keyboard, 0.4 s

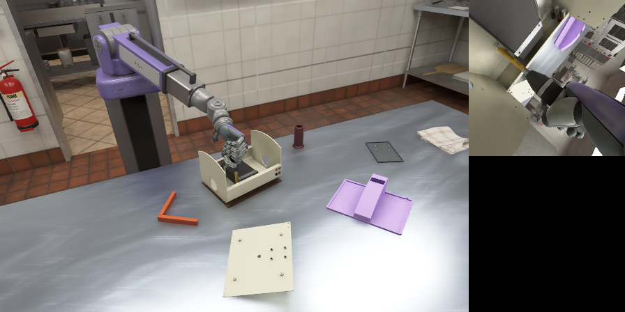R -54 541 814, -33 23 -92, 93 23 -28, 0, tips 36 66 101, 19 31 74, 6 29 74, -8 26 68, -19 28 64. Base. Camera 711, -3 53 84, 100 6 0

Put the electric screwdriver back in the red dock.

> a7 r16 s5
